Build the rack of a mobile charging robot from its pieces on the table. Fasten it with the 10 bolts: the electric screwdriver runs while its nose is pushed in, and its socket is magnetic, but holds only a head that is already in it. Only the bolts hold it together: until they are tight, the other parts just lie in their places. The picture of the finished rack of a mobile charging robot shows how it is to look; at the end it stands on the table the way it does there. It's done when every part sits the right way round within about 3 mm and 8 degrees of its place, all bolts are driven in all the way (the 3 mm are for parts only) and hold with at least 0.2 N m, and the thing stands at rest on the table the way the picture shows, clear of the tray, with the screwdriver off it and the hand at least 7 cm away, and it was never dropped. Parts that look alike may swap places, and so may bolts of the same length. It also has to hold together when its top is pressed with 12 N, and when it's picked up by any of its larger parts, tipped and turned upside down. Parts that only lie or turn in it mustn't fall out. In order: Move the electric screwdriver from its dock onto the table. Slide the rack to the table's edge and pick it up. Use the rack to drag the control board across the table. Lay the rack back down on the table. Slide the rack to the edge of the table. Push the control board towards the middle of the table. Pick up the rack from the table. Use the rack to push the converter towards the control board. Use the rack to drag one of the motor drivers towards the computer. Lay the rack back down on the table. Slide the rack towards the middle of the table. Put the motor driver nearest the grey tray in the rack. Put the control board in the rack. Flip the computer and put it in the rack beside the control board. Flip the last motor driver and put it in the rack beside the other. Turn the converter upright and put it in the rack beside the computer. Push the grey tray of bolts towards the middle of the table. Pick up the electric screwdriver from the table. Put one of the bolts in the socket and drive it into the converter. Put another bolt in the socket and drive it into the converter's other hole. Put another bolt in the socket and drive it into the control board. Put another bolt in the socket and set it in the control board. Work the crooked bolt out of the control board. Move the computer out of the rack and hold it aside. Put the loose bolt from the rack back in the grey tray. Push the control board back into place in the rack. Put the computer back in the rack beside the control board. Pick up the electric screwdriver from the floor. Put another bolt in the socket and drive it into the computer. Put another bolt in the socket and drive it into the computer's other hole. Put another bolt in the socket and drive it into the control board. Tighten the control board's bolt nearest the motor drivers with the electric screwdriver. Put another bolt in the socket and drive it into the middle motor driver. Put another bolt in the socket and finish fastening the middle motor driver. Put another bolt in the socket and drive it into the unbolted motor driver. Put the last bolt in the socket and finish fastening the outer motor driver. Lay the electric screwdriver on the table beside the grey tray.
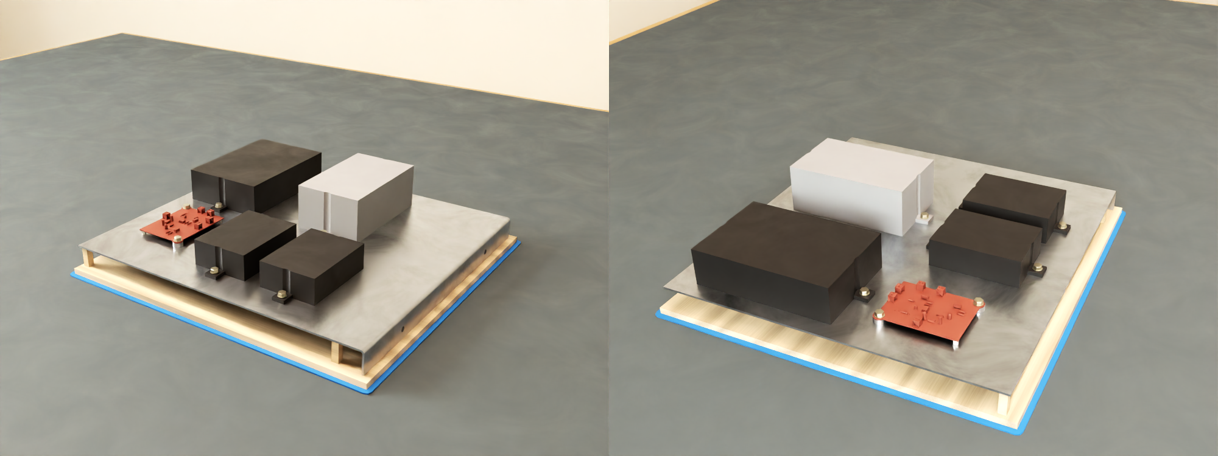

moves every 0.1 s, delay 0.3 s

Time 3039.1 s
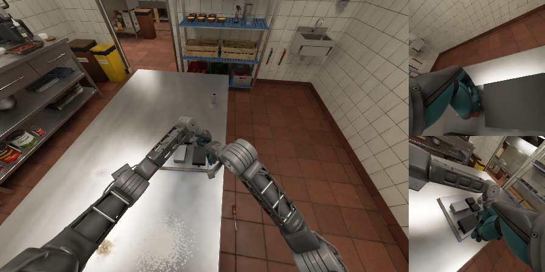C552 R508630316498600499455500590000t513564613i519539620m505537618r490543555e576625240 L500675367487599496407487466000t517459605i519447607m506456568r490458560e436623288 E519552

hold
hold
hold
hold
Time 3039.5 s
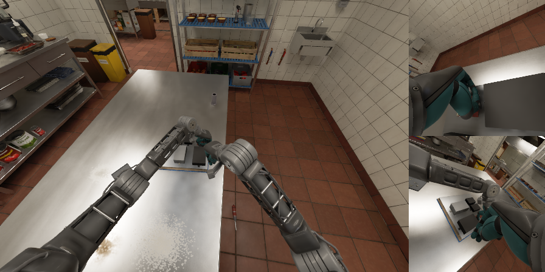C552 R508630316498600499455500590000t513564613i519538620m505537618r490543555e576625240 L500675367487599496407487466000t518458605i519447607m506456568r490458560e436623288 E519552

hold
hold
hold
hold
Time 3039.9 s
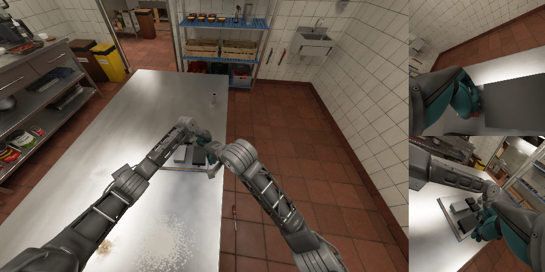C552 R508630316498600499455500590000t513565613i519539620m505537618r490543555e576625240 L500675367487599496407487466000t518458605i519447607m506456568r490458560e436623288 E519552

hold
hold
hold
hold
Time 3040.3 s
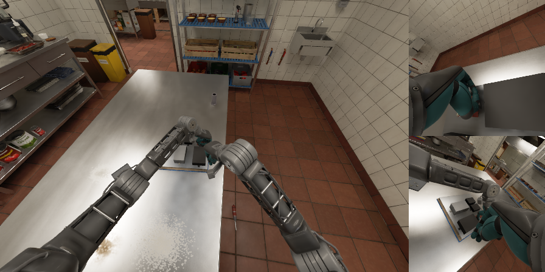C552 R508630316498600499455500590000t513564613i519539620m505537618r490543555e576625240 L500675367487599496407487466000t518458605i519447607m506456568r490458560e436623288 E519552

hold
hold
hold
hold
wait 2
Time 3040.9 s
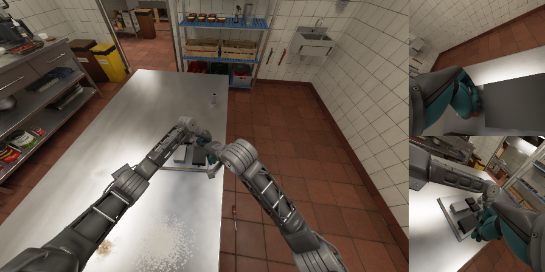C552 R508630316498600499455500590000t513564613i519539620m505537618r490543555e576625240 L500675367487599496407487466000t518458605i519447607m506456568r490458560e436623288 E519552

hold
hold
hold
hold
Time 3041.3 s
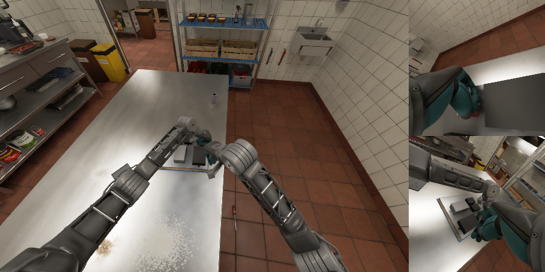C552 R508630316498600499455500590000t513564613i519539620m505537618r490543555e576625240 L500675367487599496407487466000t518458605i519447607m506456568r490458560e436623288 E519552

hold
hold
hold
hold
hold
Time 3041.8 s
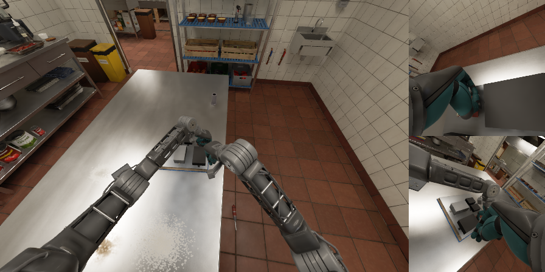C552 R508630316498600499455500590000t513564613i519539620m505537618r490543555e576625240 L500675367487599496407487466000t518458605i519447607m506456568r490458560e436623288 E519552

hold
hold
hold
hold
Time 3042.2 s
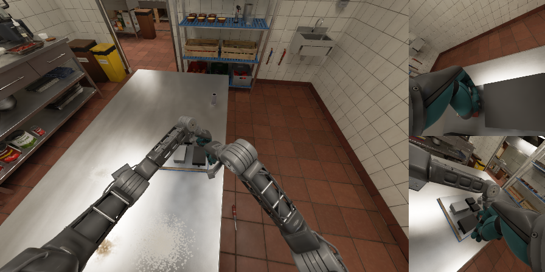C552 R508630316498600499455500590000t513564613i519539620m505537618r490543555e576625240 L500675367487599496407487466000t518458605i519447607m506456568r490458560e436623288 E519552

hold
hold
hold
hold
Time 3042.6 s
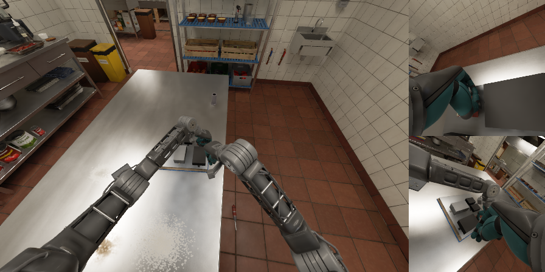C552 R508630316498600499455500590000t513564613i519539620m505537618r490543555e576625240 L500675367487599496407487466000t518458605i519447607m506456568r490458560e436623288 E519552

hold
hold
hold
hold
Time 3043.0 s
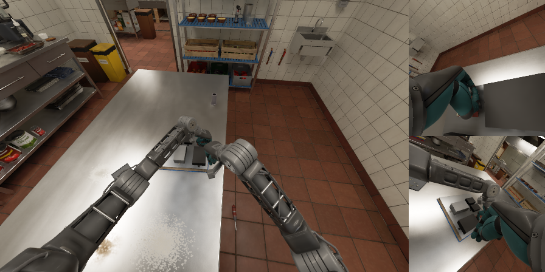C552 R508630316498600499455500590000t513564613i519539620m505537618r490543555e576625240 L500675367487599496407487466000t518458605i519447607m506456568r490458560e436623288 E519552

hold
hold
hold
hold
hold
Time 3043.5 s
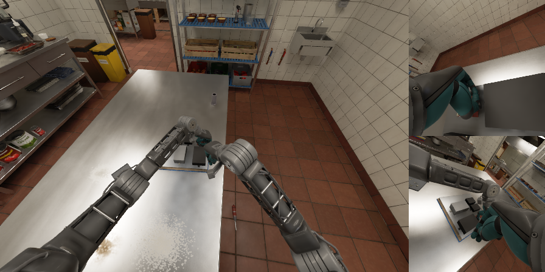C552 R508630316498600499455500590000t513564613i519538620m505537618r490543555e576625240 L500675367487599496407487466000t518458605i519447607m506456568r490458560e436623288 E519552

hold
hold
hold
hold
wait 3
